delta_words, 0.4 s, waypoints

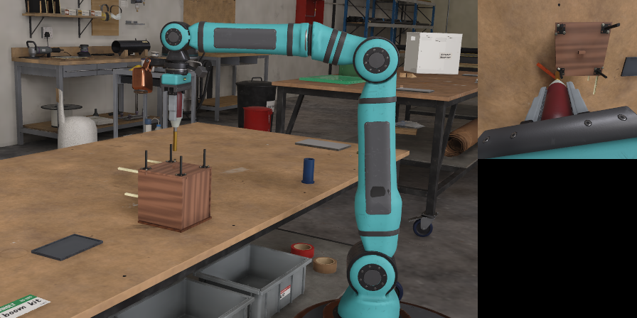R -173 266 1795, -1 100 0, -29 0 -96, 34. Base. Camera 555, 1 21 98, 100 -3 0

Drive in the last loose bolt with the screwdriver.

R left 2 up 4 near 6 tipaway 0 close 34 B500500500
